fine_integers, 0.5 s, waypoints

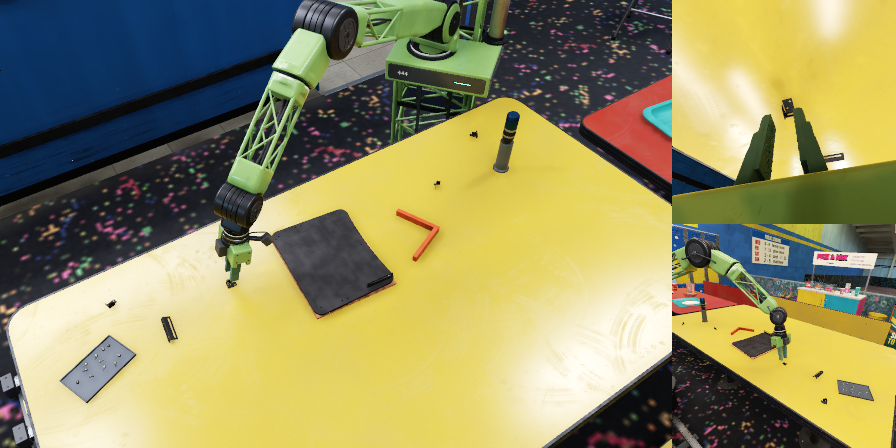R 1105 -249 790, 18 -16 -97, 67 74 0, 25. Base. Camera 1853 362 1971, -63 -26 -73, -36 93 -3
110490,-24860,78968,10507,27189,-1282,2467,0,0,0

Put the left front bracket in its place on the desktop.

110756,-25344,76521,10327,27253,-1262,805,4,-2,0
